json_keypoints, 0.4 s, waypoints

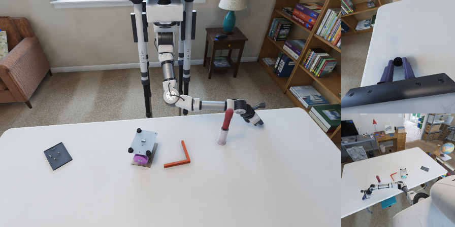R 625 514 17, -12 74 -67, 99 15 -1, 24. Base. Camera 1388 -73 851, -72 6 -69, 9 100 -1
{"arm": {"points": [639.5, 426.0, 96.7, 603.4, 510.9, 16.9, 647.2, 517.5, 16.3]}, "base": [0.0, 0.0, 0.000]}

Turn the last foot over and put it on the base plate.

{"arm": {"points": [637.1, 431.4, 106.7, 613.4, 510.9, 19.4, 633.2, 514.1, 19.2]}, "base": [0.2, -0.3, 0.000]}
